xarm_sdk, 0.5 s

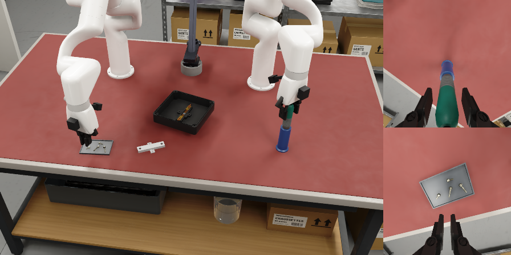R 633 -292 845, 0 -1 -100, 29 96 -1, 12. L 488 420 944, 0 0 -100, -71 70 0, 52. Camera 1718 254 1869, -76 -11 -64, -15 99 0
right.set_servo_cartesian([632.7, -292.0, 844.7, -179.7, 0.1, 163.0])
right.set_gripper_position(115)
left.set_servo_cartesian([488.2, 420.1, 943.7, -179.9, 0.1, -134.6])
left.set_gripper_position(497)

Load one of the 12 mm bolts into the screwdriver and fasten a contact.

right.set_servo_cartesian([632.8, -292.1, 844.7, -179.7, 0.1, 163.0])
left.set_servo_cartesian([487.6, 420.4, 936.6, -179.8, 0.2, -134.7])
